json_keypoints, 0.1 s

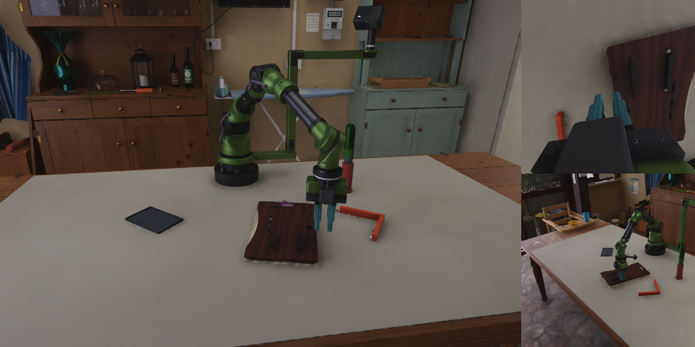R 511 177 67, 0 -1 -100, -29 -96 1, 20. Camera 1257 -93 507, -92 14 -36, 15 99 0
{"arm": {"points": [510.8, 177.9, 187.0, 516.9, 196.1, 66.9, 505.4, 158.1, 67.1]}}

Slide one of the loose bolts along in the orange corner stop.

{"arm": {"points": [512.6, 223.1, 186.1, 517.7, 237.6, 66.1, 508.3, 208.3, 66.1]}}
